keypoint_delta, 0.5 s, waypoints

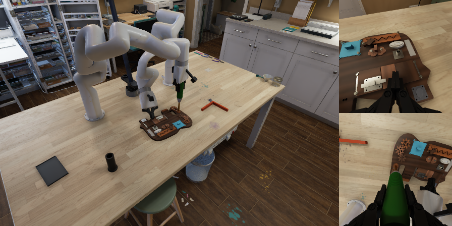R 80 618 1013, 2 100 0, -65 1 -76, 37. L -90 780 931, 29 63 -72, -92 -1 -38, 0. Camera 826, 2 63 78, 100 -2 0

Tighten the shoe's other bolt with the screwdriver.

R502506500472500472520500528 L501507502494502499503502503
